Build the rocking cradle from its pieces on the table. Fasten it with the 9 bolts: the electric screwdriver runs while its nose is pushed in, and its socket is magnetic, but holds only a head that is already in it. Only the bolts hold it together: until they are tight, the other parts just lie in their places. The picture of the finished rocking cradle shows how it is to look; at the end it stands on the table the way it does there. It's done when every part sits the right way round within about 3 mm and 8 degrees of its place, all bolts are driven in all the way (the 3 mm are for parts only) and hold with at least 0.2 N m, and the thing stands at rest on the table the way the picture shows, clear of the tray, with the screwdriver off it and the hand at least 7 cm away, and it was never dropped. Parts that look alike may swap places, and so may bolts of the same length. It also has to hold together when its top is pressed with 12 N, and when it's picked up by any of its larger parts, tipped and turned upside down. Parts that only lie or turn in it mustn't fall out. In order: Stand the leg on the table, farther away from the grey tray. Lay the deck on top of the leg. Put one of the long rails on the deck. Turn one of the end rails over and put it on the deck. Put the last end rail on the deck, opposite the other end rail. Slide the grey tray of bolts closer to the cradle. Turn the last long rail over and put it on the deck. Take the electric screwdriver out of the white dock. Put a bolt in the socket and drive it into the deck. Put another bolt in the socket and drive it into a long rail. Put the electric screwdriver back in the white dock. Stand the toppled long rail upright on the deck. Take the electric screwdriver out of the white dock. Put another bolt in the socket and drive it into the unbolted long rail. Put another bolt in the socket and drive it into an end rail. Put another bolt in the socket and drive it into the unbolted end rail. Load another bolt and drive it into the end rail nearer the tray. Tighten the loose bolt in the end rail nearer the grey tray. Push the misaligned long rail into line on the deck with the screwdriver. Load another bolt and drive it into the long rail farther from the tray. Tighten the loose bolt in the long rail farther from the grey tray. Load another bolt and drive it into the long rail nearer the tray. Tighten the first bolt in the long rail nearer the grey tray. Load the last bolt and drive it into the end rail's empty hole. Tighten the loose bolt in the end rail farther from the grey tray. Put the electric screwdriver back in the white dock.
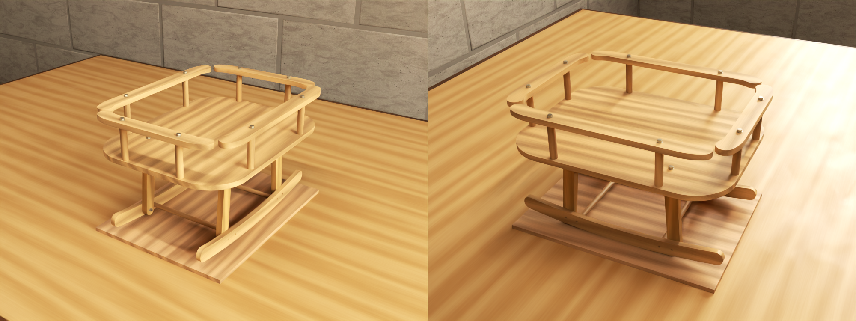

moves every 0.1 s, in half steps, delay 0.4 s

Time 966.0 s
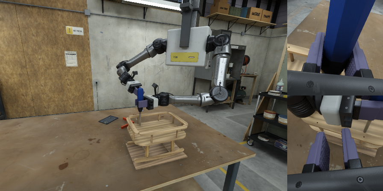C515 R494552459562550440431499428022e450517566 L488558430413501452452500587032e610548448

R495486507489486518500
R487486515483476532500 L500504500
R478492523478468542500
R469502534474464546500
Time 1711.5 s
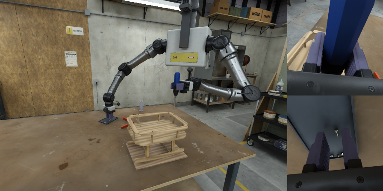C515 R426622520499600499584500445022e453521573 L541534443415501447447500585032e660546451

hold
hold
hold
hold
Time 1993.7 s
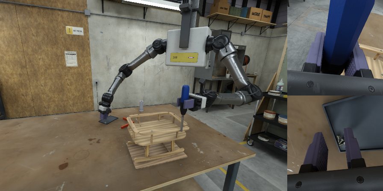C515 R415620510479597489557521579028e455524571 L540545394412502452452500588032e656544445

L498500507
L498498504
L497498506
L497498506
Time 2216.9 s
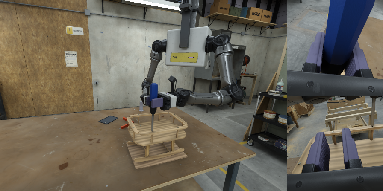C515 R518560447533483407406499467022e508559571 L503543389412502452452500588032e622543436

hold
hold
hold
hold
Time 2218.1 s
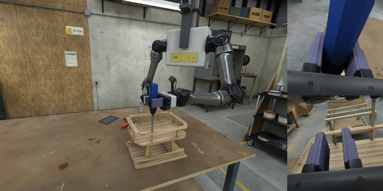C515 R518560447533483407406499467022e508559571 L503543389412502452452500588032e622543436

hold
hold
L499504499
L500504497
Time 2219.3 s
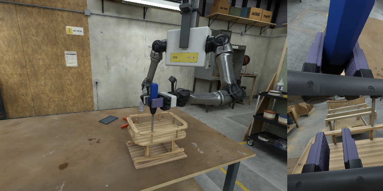C515 R518560447533483407406499467022e508559571 L504543389412501452452500588032e622543436

L503504500
hold
hold
hold
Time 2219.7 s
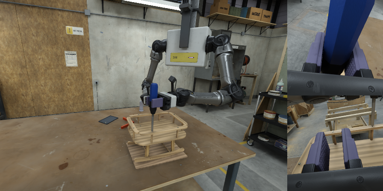C515 R518560447533483407406499467022e508559571 L503543389412502452452500588032e622542436

hold
hold
hold
hold
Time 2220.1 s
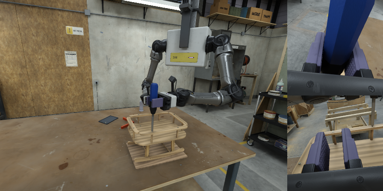C515 R518560447533483407406499467022e508559571 L504543390412501452452500588032e622543436

hold
hold
hold
hold
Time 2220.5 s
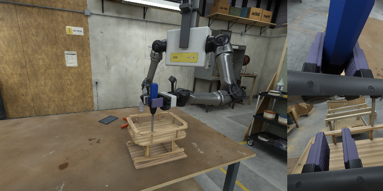C515 R518560447533483407406499467022e508559571 L503543389412501452452500588032e622543436

hold
hold
hold
hold
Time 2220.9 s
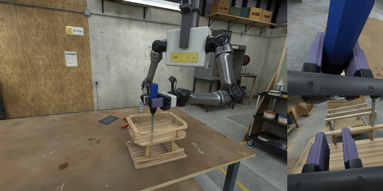C515 R518560447533483407406499467022e508559571 L503543389412501452452500588032e622543436

hold
hold
hold
hold
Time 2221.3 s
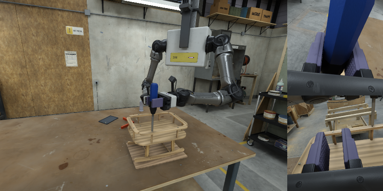C515 R518560447533483407406499467022e508559571 L504543389412501452452500588032e622543436

hold
hold
hold
hold
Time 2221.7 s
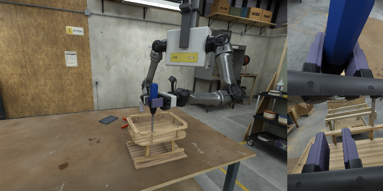C515 R518560447533483407406499467022e508559571 L503543389412501452452500588032e622543436

hold
hold
hold
hold
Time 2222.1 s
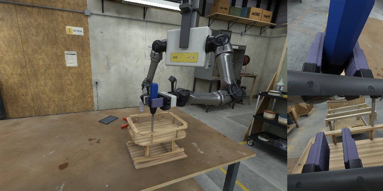C515 R518560447533483407406499467022e508559571 L504543389412501452452500588032e622543436

hold
hold
hold
hold
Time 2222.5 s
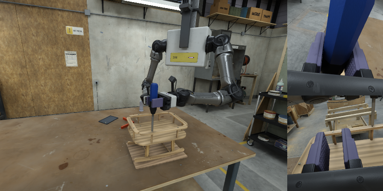C515 R518560447533483407406499467022e508559571 L504543389412501452452500588032e622543436

hold
hold
hold
hold
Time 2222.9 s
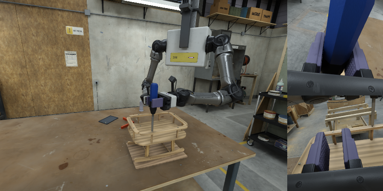C515 R518560447533483407406499467022e508559571 L504543389412501452452500588032e622543436

hold
hold
hold
hold
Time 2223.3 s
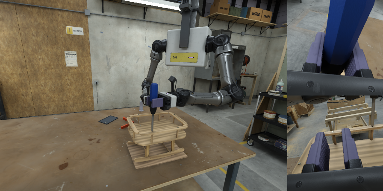C515 R518560447533483407406499467022e508559571 L503543389412501452452500588032e622543436

hold
hold
L500506500
hold
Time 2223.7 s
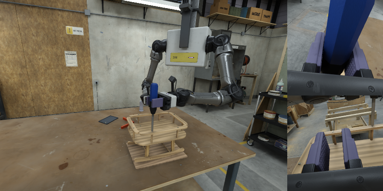C515 R518560447533483407406499467022e508559571 L503543389412501452452500588032e622543436

hold
L501506499
L504506499
hold
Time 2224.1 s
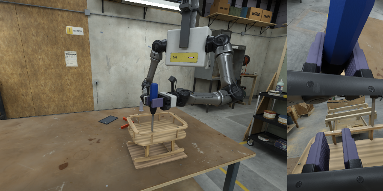C515 R518560447533483407406499467022e508559571 L503543389412501452452500588032e622543436

L503506500
L501506501
L500506500
hold
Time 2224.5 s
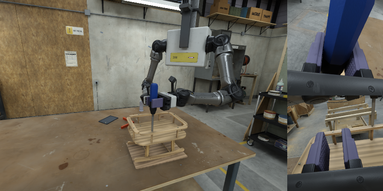C515 R518560447533483407406499467022e508559571 L503543389412501452452500588032e622543436

L500504497
L503504497
L504504499
hold
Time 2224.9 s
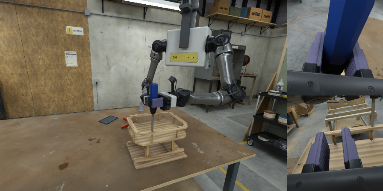C515 R518560447533483407406499467022e508559571 L504543390412501452452500588032e622543436

L501506501
hold
hold
hold
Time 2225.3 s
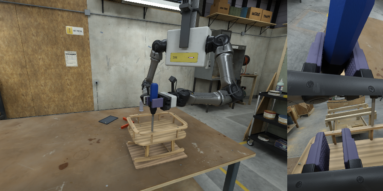C515 R518560447533483407406499467022e508559571 L504543389412501452452499588032e622543436

hold
hold
hold
hold
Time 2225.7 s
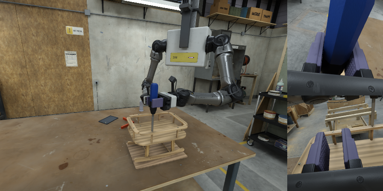C515 R518560447533483407406499467022e508559571 L504543390412501452452500588032e622543436

hold
hold
hold
hold
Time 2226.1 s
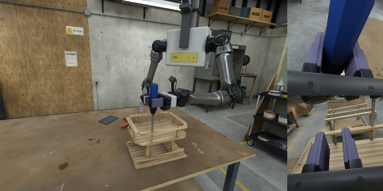C515 R518560447533483407406499467022e508559571 L504543390412501452452500588032e622543436

hold
hold
hold
hold
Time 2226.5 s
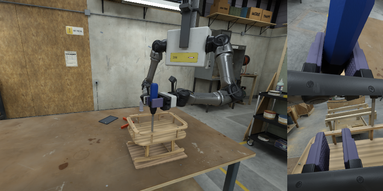C515 R518560447533483407406499467022e508559571 L504543390412501452452500588032e622543436

hold
hold
hold
hold
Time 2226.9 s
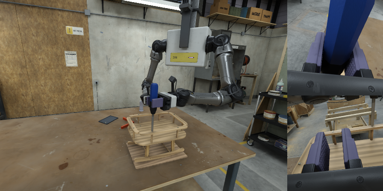C515 R518560447533483407406499467022e508559571 L504543390412501452452500588032e622543436

hold
hold
hold
hold
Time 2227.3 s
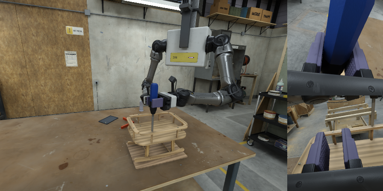C515 R518560447533483407406499467022e508559571 L504543390412501452452500588032e622543436

hold
hold
hold
hold
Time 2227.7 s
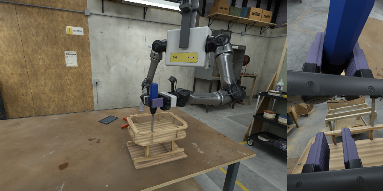C515 R518560447533483407406499467022e508559571 L504543390412501452452500588032e622543436

hold
hold
hold
hold
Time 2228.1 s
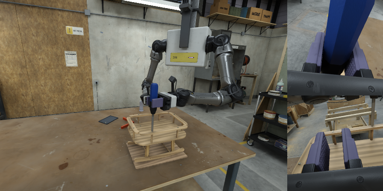C515 R518560447533483407406499467022e508559571 L504543390412501452452500588032e622543436

hold
hold
hold
hold
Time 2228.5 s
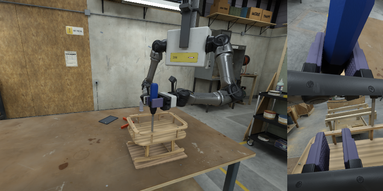C515 R518560447533483407406499467022e508559571 L504543390412501452452500588032e622543436

hold
hold
hold
hold
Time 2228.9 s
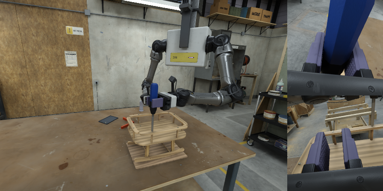C515 R518560447533483407406499467022e508559571 L504543390412501452452500588032e622543436

hold
L503508500
hold
L501508499
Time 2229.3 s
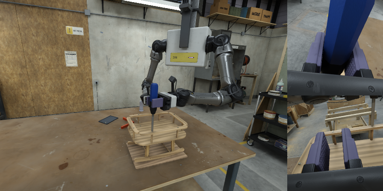C515 R518560447533483407406499467022e508559571 L504543390412501452452500588032e622543436

hold
L501508499
hold
L500508500
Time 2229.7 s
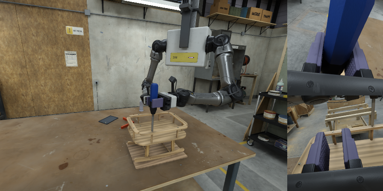C515 R518560447533483407406499467022e508559571 L504543390412501452452500588032e622543437

hold
L501508499
hold
hold
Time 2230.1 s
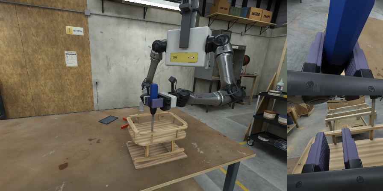C515 R518560447533483407406499467022e508559571 L504543389412501452452500588032e622543436

hold
L501508499
hold
hold
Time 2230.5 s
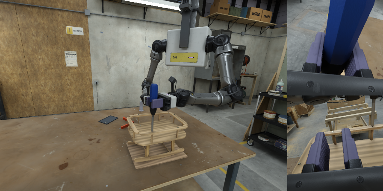C515 R518560447533483407406499467022e508559571 L503543389412501452452500588032e622543436

hold
hold
hold
hold
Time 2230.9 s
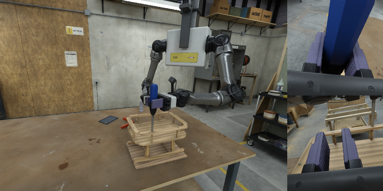C515 R518560447533483407406499467022e508559571 L503544389412502452452500588032e622543436

hold
L503508500
hold
hold
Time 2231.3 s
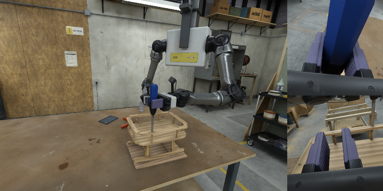C515 R518560447533483407406499467022e508559571 L503544389412502452452500588032e622543436

L501508499
hold
hold
hold
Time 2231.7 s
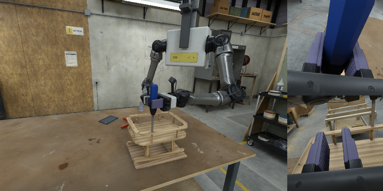C515 R518560447533483407406499467022e508559571 L504544389412501452452500588032e622543437

L500508500
hold
hold
L501508501
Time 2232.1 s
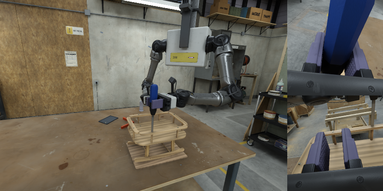C515 R518560447533483407406499467022e508559571 L503544389412501452452500588032e622543437

hold
hold
hold
hold
